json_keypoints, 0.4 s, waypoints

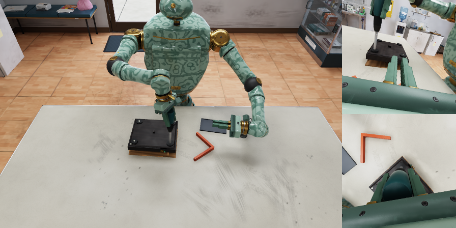R 613 -16 226, 14 21 -97, 85 -53 1, 37. L 546 199 149, -16 -99 0, -99 16 1, 9. Base. Camera 1397 13 991, -73 -3 -68, -3 100 0
{"right": {"points": [596.9, -40.6, 341.9, 589.1, -0.6, 225.4, 637.7, -30.8, 225.9]}, "left": {"points": [565.0, 317.5, 149.8, 531.8, 201.3, 149.3, 560.4, 196.7, 149.1]}, "base": [0.0, 0.0, 0.000]}

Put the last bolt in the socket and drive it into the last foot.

{"right": {"points": [598.1, -40.7, 336.4, 593.5, -3.1, 220.1, 633.7, -28.2, 220.0]}, "left": {"points": [565.3, 317.7, 149.6, 531.8, 201.5, 149.2, 561.0, 196.9, 148.9]}, "base": [0.0, -0.1, 0.000]}
